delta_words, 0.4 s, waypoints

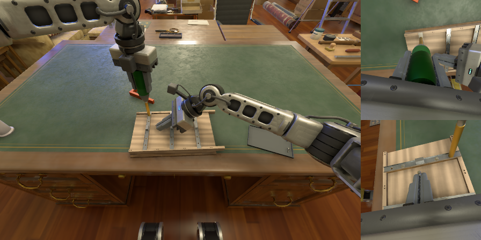R -69 413 319, -76 65 -3, -5 0 100, 2. L -121 292 383, 0 100 0, 95 0 -31, 37. Base. Head 0 50. Camera 465, 0 77 64, 100 0 0

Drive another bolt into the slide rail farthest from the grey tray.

R right 0 close 2 L down 4 tipaway 0 close 37 E500500
